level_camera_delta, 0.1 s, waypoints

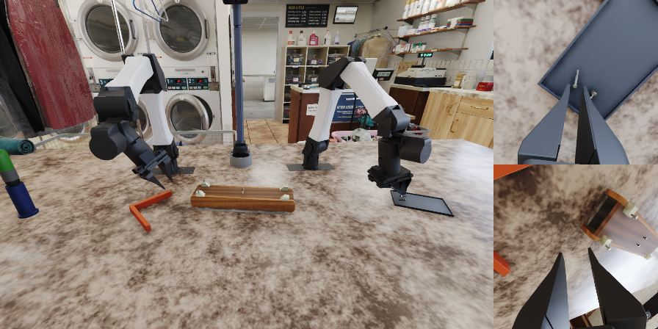R -240 313 572, 55 84 4, 63 -44 65, 28. L 504 378 626, 24 97 2, 10 -1 -99, 14. Camera 1167, 0 41 91, 100 1 0

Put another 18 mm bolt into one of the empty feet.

R501501501501500500501 L502502501500500498499
